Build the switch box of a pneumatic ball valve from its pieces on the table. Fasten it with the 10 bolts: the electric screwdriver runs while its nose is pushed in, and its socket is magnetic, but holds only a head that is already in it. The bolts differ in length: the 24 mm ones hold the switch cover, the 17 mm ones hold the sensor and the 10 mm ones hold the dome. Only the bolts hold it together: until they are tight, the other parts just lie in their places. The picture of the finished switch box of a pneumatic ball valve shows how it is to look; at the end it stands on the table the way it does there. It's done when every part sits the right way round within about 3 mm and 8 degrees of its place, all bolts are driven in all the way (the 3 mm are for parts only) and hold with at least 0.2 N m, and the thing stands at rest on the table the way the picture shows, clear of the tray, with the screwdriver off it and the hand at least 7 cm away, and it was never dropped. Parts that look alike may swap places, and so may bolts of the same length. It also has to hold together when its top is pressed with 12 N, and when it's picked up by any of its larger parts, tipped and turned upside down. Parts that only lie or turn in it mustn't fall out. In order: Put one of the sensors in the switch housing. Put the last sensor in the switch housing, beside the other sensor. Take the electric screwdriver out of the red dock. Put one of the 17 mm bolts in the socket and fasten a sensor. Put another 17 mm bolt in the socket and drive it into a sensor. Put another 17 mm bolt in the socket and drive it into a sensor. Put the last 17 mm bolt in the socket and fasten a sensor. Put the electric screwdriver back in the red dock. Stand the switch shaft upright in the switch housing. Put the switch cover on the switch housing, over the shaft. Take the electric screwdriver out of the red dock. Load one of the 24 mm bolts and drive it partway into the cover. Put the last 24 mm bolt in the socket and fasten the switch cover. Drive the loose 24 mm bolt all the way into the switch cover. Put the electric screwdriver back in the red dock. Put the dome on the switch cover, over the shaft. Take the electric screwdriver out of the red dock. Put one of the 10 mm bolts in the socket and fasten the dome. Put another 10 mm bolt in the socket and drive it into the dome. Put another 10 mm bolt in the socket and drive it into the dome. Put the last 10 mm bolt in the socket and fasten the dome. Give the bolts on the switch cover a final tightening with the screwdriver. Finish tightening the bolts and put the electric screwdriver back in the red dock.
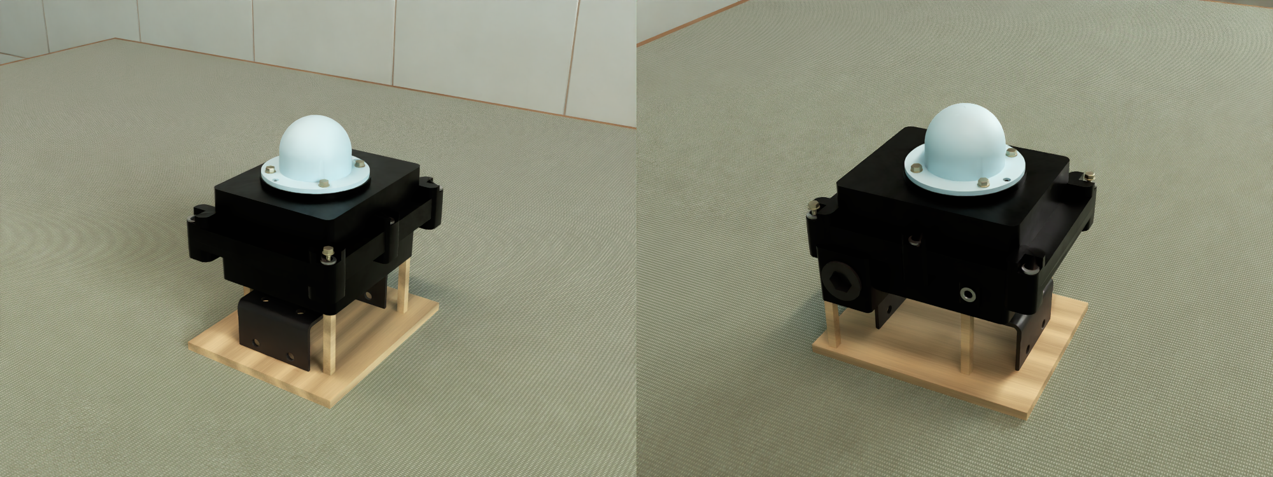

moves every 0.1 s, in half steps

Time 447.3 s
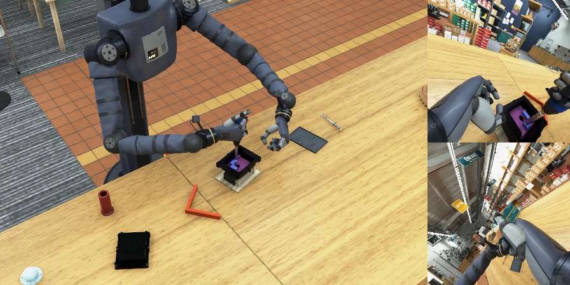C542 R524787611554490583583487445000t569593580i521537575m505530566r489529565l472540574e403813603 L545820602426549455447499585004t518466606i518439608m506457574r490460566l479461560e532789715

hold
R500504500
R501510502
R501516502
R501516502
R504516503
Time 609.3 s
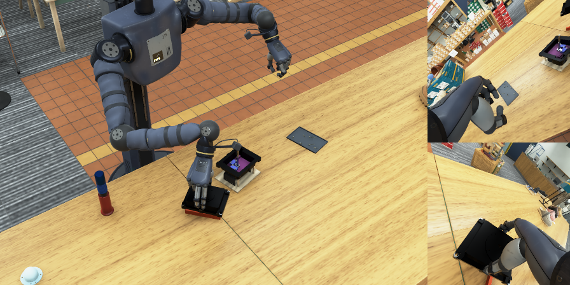C542 R489814537501600500475500403084t515498625i524597626m506597625r490543556l478542551e417784576 L559786672500600500442500582008t517470606i518436608m506457574r490460566l479461560e542767767

R536478538499470498500
R537478540499470498500e506492499
R538478539500470500500
R538478538500470500500
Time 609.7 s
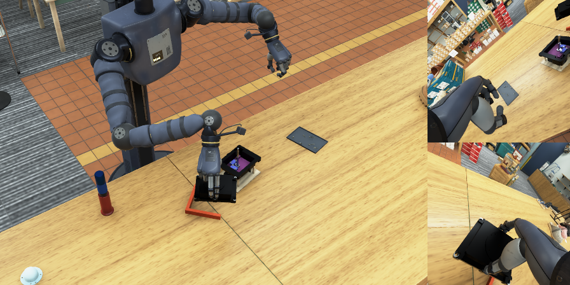C542 R498810546501600500497500400084t515498625i524597626m506597625r490543556l478542551e419783576 L559786672500600500442500582008t517470606i518436608m506457574r490460566l479461560e542767768

R537478540500472500500
R536476543502472499500
R537476546501470497500
R536478547499470498500
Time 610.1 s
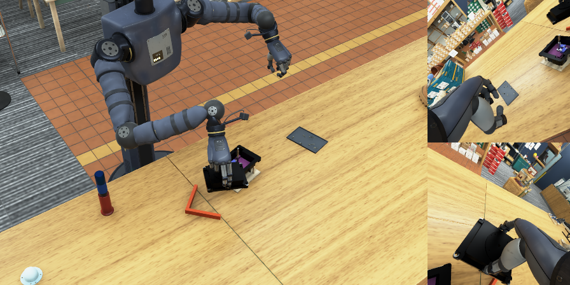C542 R506805556501600500520500402084t515498625i524597626m506597625r490543556l478542551e422782577 L559786673500600500442500582008t517470606i518436608m506457574r490460566l479461560e542767768

R531480547500470500500e513490500
R531480547500470500500
R530482550499470498500
R527484553502470499500
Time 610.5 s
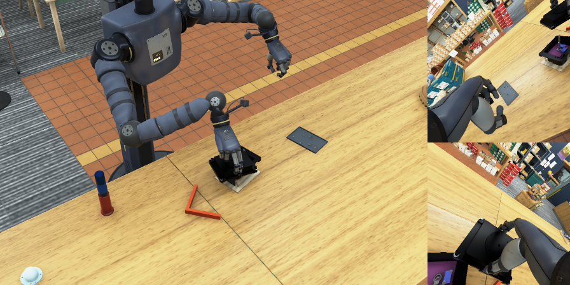C542 R512802566501600500541500409084t515498625i524597626m506597625r490543556l478542551e425781577 L559786672500600500442500582008t517470606i518436608m506457574r490460566l479461560e542767768

R526486556500470500500
R526488561500470500500t502545497
R524488564499470498500
R518490567501472497500e512500506
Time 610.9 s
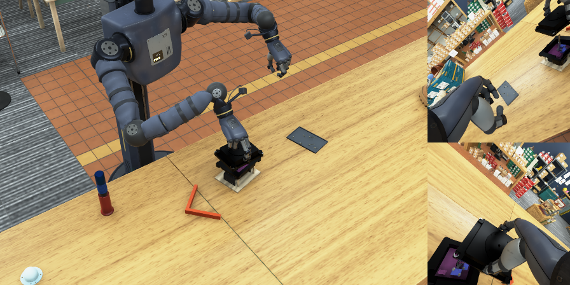C542 R518800580502600500561499421084t515498625i524597626m506597625r490543556l478542551e429781579 L559786673500600500442500582008t517470606i518436608m506457574r490460566l479461560e542767768

R512498572502472499500
R505504566500474500500
R496512557500478500500
R493520537500486500500
